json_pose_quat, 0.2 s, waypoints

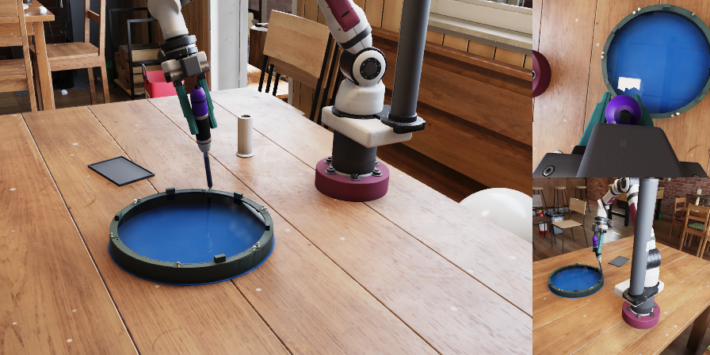R 361 -23 193, -17 32 -93, 99 3 -17, 30. Camera 787 1018 585, -44 -80 -41, -88 47 3
{"arm": {"position": [0.361, -0.023, 0.193], "rotation": [0.173, -0.695, -0.696, -0.054], "gripper": 0.030}}

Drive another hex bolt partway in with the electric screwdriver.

{"arm": {"position": [0.349, -0.029, 0.200], "rotation": [0.162, -0.688, -0.700, -0.102], "gripper": 0.000}}
